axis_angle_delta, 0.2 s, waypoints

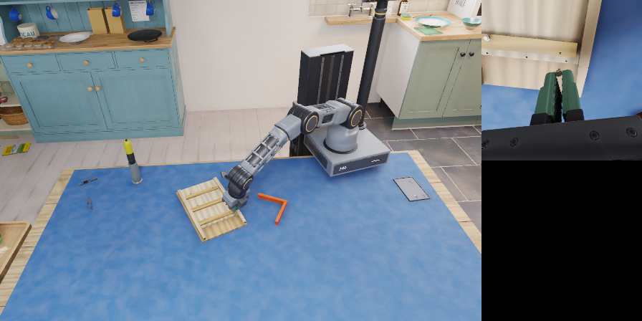R 263 -587 82, -25 -11 -96, -42 91 0, 6. Base. Camera 1235 -831 1085, -76 22 -61, 30 95 -3

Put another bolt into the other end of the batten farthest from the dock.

position: -0.3 -0.1 -1.1; gripper: 0.0
base: 0.0 0.0 0.0
